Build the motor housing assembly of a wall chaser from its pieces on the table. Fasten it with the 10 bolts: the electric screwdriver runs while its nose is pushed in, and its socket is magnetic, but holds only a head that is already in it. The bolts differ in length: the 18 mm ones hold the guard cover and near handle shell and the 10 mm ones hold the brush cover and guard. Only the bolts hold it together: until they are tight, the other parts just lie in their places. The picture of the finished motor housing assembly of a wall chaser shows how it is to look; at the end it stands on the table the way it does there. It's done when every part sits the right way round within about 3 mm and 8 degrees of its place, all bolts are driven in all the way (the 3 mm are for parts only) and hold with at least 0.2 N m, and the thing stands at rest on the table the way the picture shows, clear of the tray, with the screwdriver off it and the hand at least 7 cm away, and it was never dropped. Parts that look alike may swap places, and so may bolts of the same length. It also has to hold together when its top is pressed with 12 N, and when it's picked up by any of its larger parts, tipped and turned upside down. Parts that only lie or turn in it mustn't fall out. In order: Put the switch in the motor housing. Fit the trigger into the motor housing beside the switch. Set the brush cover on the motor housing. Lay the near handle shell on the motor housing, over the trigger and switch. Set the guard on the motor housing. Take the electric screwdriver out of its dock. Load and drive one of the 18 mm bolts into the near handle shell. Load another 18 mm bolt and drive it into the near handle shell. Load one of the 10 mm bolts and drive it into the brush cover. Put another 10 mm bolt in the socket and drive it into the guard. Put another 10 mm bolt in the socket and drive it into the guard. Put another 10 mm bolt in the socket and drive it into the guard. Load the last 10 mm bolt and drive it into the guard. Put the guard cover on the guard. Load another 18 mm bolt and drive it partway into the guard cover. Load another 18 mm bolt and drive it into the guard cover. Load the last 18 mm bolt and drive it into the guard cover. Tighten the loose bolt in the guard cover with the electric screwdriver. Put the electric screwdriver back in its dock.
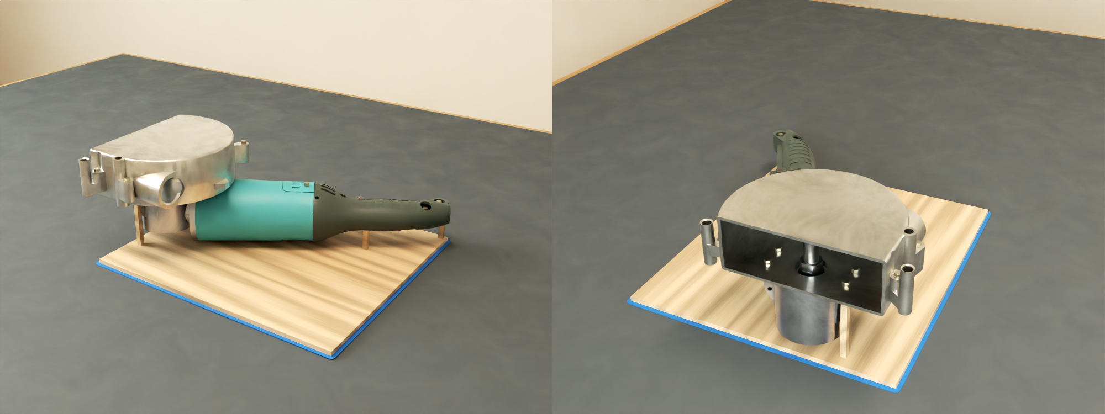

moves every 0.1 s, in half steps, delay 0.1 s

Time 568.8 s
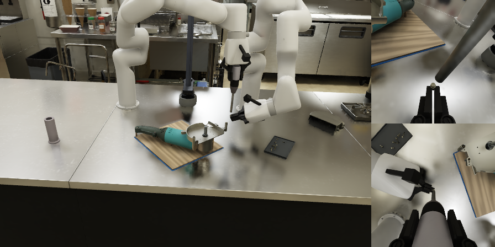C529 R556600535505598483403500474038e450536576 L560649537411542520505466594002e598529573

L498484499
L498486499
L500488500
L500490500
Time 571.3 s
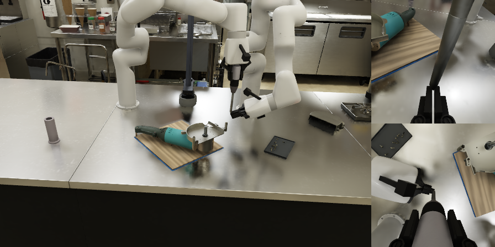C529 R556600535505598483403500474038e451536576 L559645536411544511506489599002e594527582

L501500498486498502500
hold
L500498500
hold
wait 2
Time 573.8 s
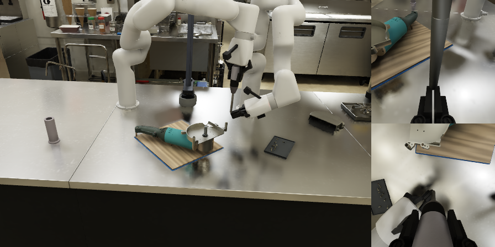C529 R555600535491598484415501553038e459540575 L560645536410543507505495600002e593527583

R500498500500398500500
R500498500500440500500
R500498500500478500500
R500498500500508500500
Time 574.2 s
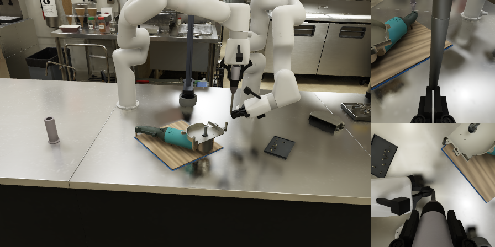C529 R556600535499598481400501506038e453537576 L559645536410543507505495600002e593527583

R498498499500518500500
hold
hold
hold
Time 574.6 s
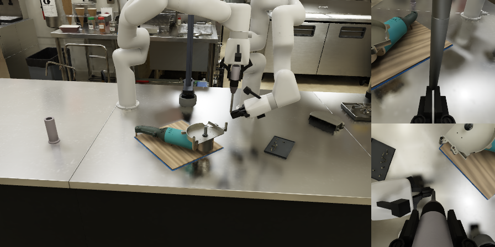C529 R555600535498598482401501514038e454537576 L559645536410543507505495600002e593527583

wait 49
L500500500500500500514
L500500500500502500505
hold
L500500500500500500500
R502496501
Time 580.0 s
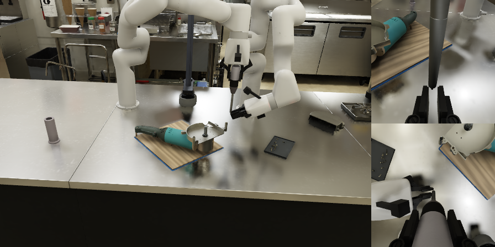C529 R555600535498598482401500514038e454537576 L559645536410543508506495600011e593527582

L502500501
L504498500
L513494500
L525488498
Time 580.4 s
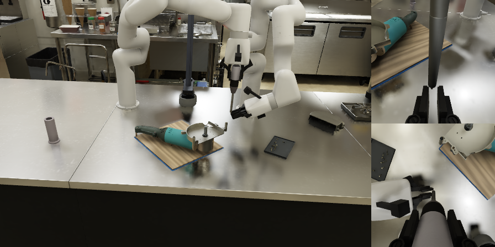C529 R556600535498598482401501514038e454538576 L561644536410543507506495600011e594527583

L537486495499500497500
R498498499 L546484491498502495504
R491496496 L551488486497502488500
R479494493 L550496483495502482500
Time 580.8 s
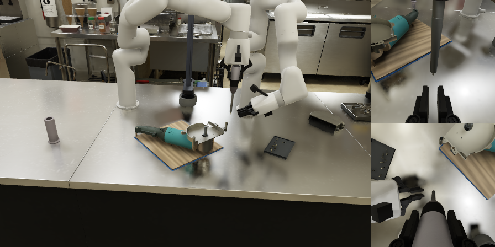C529 R555600535498598482401500514038e454537576 L570641534412548507506496600013e593526586

R465492486 L551504480492504474500
R451494482500498500500 L553510476490506469500
R438494476 L550512473490508464500
R431492472500498500500 L550512473490508464500
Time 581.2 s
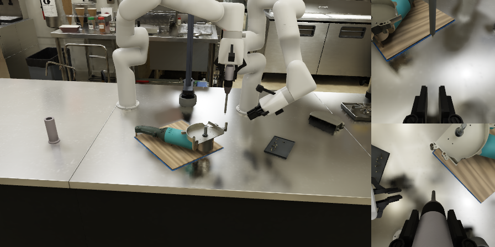C529 R545599531498598481401501513038e447533580 L580643530424565506509501600015e591526590

R426490470500498500500 L551512471491508463500
R426490470502498501500 L550512473492506465500
R426492470502496501500 L550512473490508464500
R427490468 L552512474491508463500
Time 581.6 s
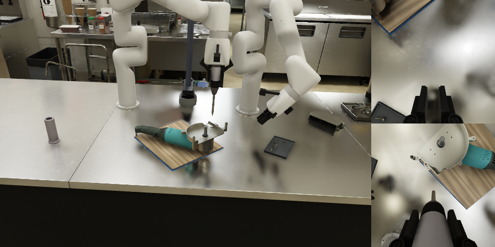C529 R530598525499598482401501511038e438528589 L591645524443582505515505599015e589526592

R424490469500498500500 L552512474493508464500
R426490470500498500500 L552512474493508464500
R428488469 L552514474493510464500
R427488468499498502500 L551514471494510462500
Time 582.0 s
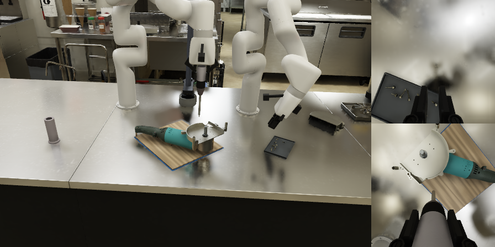C529 R514596519499598482400501509038e434526599 L603648518466594503523505597015e588526593

R426490470 L550514473495508463500
R426490470500498500500 L552514474495508464500
R428492471500498500500 L546516477497508468500
R429492472500498500500 L537522482497508472500
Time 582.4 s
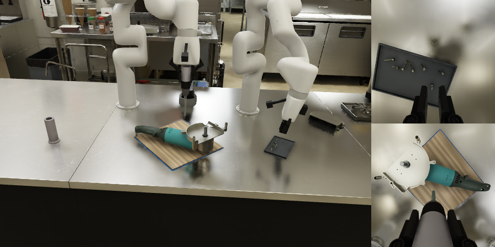C529 R499595512499598482400501508038e431526606 L613651512490599501529502596015e589526589

R438498476500498500500 L526526488498506481500
R448506478500498500500 L516530494499502488500
R465514486 L506526496499502493500
R479518493 L501520498
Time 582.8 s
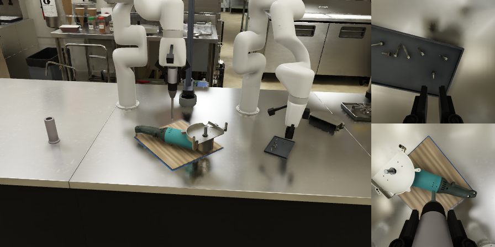C529 R488596508500598482400501506038e430526608 L617656510500600500532500595015e592526584

R490518498 L502510501
R498514499
R500506500
R500502500
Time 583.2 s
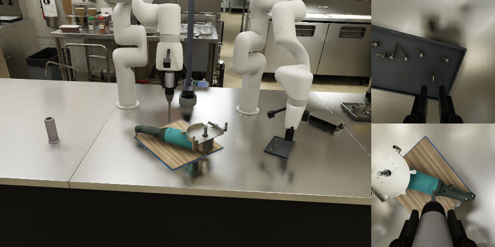C529 R487600508499598482400501506038e430526608 L617657510500600500533500595015e593527583

hold
L498500499
hold
hold
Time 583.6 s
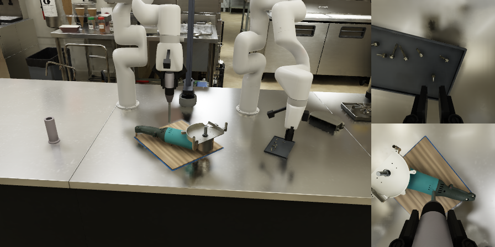C529 R487600507499598482400501506038e430526608 L617658510500600500533500595015e593527583

hold
hold
hold
hold
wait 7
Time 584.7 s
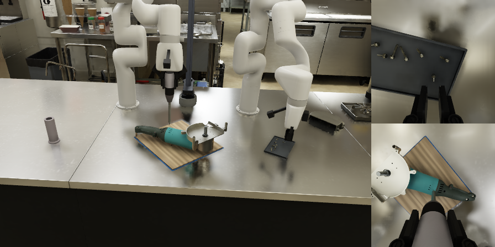C529 R487600507499598482400501506038e430526608 L617658510500600500533500595015e593527583

hold
hold
hold
hold
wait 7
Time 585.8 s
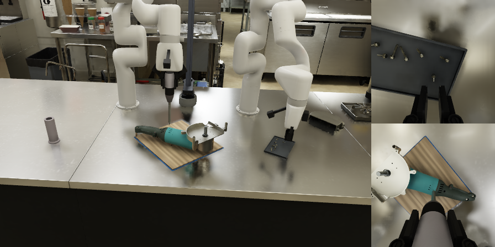C529 R487600507499598482400501506038e430526608 L617658510500600500533500595015e593527583

hold
hold
hold
hold
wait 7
